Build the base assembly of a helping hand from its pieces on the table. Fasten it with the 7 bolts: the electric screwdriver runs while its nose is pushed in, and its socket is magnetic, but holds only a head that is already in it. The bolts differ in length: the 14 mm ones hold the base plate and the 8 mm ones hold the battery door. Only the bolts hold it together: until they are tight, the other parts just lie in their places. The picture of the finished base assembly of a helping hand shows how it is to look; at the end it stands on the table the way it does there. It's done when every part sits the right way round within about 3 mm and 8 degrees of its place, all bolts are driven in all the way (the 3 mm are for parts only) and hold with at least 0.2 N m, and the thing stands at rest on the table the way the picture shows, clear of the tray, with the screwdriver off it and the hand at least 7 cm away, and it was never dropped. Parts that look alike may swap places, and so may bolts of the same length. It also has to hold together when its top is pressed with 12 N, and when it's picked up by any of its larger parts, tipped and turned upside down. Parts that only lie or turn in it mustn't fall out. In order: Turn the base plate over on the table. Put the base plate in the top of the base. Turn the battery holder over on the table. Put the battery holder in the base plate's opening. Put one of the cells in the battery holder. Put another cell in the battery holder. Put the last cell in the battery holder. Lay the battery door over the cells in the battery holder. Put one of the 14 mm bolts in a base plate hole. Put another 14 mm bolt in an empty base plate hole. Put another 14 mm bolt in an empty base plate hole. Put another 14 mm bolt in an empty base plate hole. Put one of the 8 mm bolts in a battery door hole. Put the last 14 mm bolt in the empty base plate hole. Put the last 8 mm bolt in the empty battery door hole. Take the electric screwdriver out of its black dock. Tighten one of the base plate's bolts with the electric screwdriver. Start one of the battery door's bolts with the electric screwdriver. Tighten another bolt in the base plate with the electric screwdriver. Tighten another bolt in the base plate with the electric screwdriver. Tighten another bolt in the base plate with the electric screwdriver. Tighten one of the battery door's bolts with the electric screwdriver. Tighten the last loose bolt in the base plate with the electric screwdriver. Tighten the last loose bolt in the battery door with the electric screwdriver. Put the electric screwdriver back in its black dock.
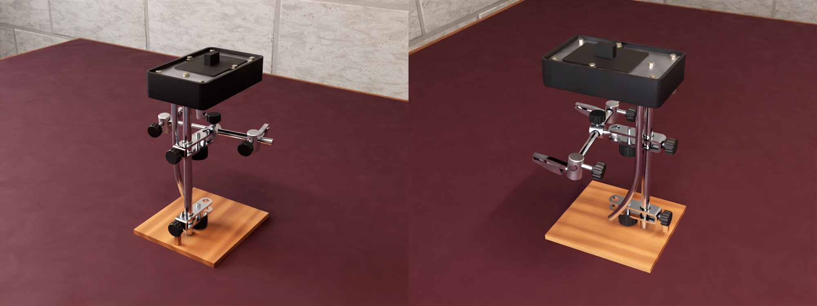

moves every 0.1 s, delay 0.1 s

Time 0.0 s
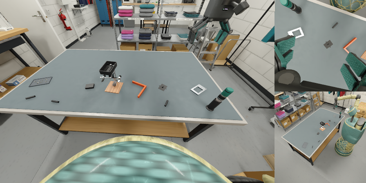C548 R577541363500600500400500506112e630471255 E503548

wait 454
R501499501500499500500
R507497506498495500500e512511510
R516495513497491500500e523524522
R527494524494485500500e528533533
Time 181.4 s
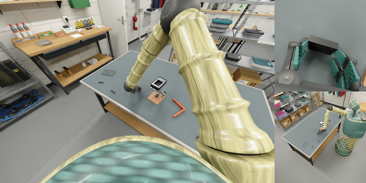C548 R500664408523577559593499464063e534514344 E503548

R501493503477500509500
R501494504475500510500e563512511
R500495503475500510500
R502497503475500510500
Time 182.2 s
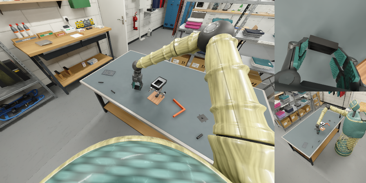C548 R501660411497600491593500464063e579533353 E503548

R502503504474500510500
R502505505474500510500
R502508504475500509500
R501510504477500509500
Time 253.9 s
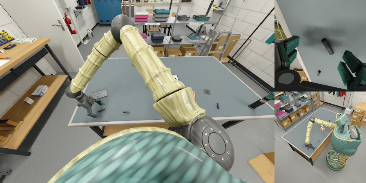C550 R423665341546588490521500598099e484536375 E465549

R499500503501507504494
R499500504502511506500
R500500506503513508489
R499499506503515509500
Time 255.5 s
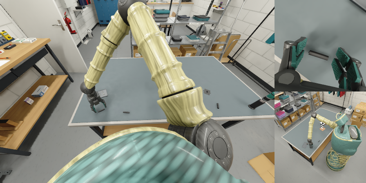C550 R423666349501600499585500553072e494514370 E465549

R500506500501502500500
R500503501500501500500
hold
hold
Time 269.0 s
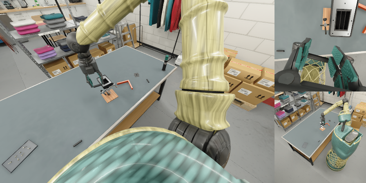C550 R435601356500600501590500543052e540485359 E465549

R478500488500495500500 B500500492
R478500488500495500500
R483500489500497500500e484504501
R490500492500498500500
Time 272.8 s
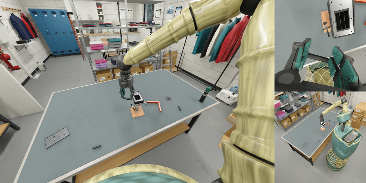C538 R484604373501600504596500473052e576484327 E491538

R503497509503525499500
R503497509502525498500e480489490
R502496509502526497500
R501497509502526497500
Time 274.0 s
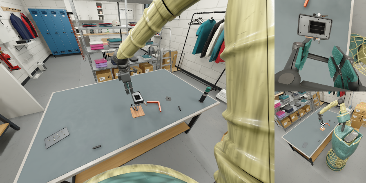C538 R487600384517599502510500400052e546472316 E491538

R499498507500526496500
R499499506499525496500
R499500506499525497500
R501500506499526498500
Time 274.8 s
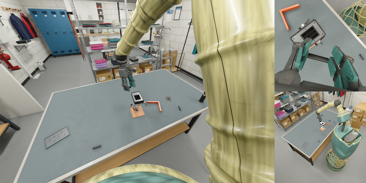C538 R487599390520597483436500423052e530476317 E491538

R501502504498526498500
R502503503498526498500
R502503503497526499500
R502503503497526500500
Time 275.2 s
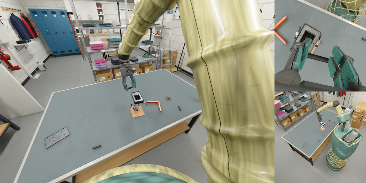C538 R487600392513595472409500460052e525479319 E491538

R503503503497525500500
R504504502497526500500
R504505501497526500500
R505506500497526500500
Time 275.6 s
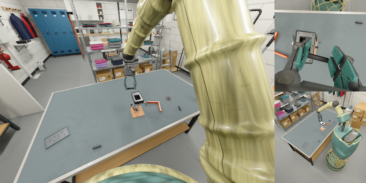C538 R488602393502594466400500493052e526480321 E491538

R505506500497526500500
R506506499498525501500
R507506499498525501500
R507506499497526501500
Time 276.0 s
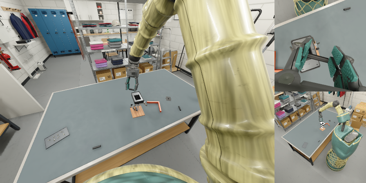C538 R491605393487592464405500533052e528480322 E491538

R507507499497526501500
R507507499498526502500
R508507499499526502500
R509507498499526502500
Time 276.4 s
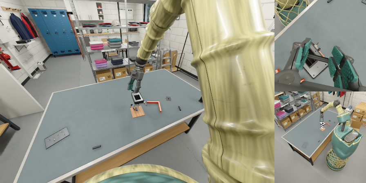C538 R494608392472590468426500567052e532478321 E491538

R509508498498526503500
R509511499499525503500
R508514500499521502500
R505517500499514501500
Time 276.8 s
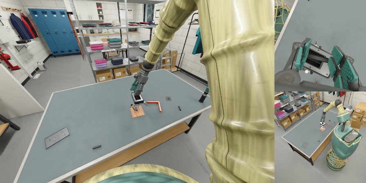C538 R498612392458588480457500590052e538476319 E491538

R502517500500507500500
R500510500
hold
hold
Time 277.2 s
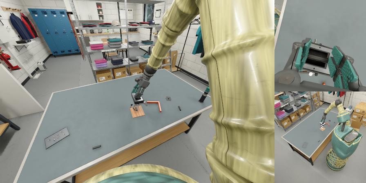C538 R499618392454588486470500595052e540477321 E491538

hold
hold
hold
hold
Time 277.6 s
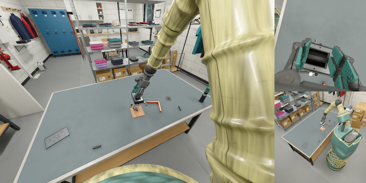C538 R499618392454588486470500595052e540477321 E491538

hold
R500500500
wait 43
R500502499500501500500
R500505499
R501506500
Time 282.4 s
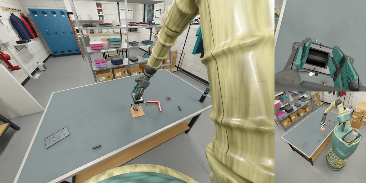C538 R499619392454588486471500596052e540477322 E491538

R501506500500501500500
R500504500
hold
R499500501
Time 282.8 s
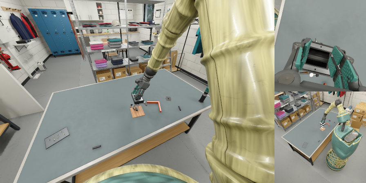C538 R499621392454588486472500596052e540478323 E491538

R499501501
hold
R500501500
hold
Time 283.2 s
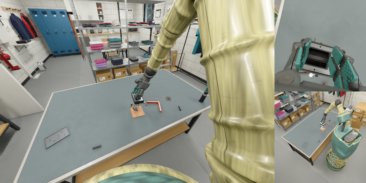C538 R499621392454588487472500596052e540479323 E491538

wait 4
Re517501504
hold
hold
hold
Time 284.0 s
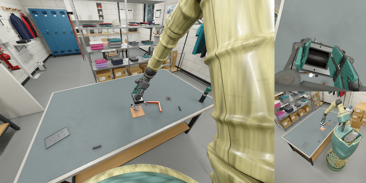C538 R499622392454588487472500596052e544479324 E491538

R499500499
hold
hold
hold
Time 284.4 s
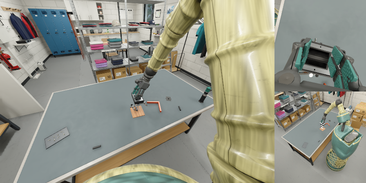C538 R499622392454588487472500596052e544479324 E491538

hold
hold
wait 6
R500500500500500500515
R500500500500500500510
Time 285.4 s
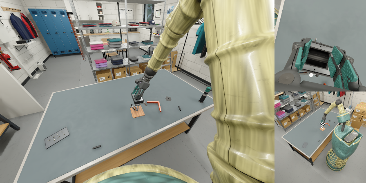C538 R499622392454588486472500596052e544479324 E491538

hold
hold
hold
hold
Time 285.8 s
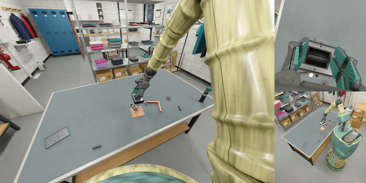C538 R499622392454588486472500596062e545479324 E491538

hold
R499499500
R499497500500500500505
R500492499
R500488499500500500526
R500486500
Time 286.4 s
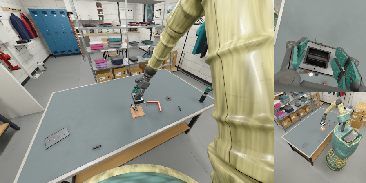C538 R499619392454588487472500596083e544478322 E491538

R500487500
R500493500
hold
hold
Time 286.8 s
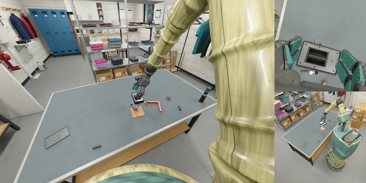C538 R499615392454588487472500596090e544476320 E491538

hold
Re512501502
hold
hold
hold
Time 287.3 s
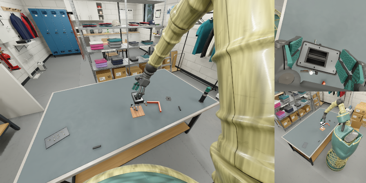C538 R499615392454588486472500596090e547476321 E491538

R498499499
hold
hold
hold
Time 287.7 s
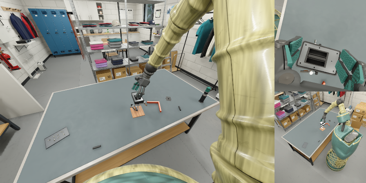C538 R499615392454588486472500596090e547476321 E491538

hold
hold
hold
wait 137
R499497499500498500500
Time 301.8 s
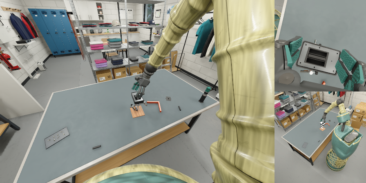C538 R499615392454588486472500596090e547476321 E491538

R497493498500494500500
R493490495501488499500
R488491490501481499500
R485493487501476498500
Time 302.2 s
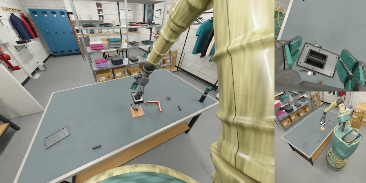C538 R496611390458588479455499589090e545476320 E491538

R485494486501474498500
R485494486501473498500
R486494486501474498500
R486495485501474499500
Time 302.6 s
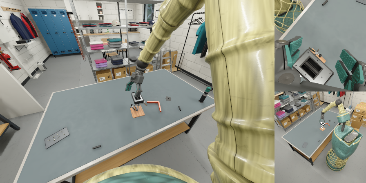C538 R491609384470590468427500568090e541476320 E491538

R486495484501473499500
R488496484502474499504
R487496483502474499500
R487495482502473499500
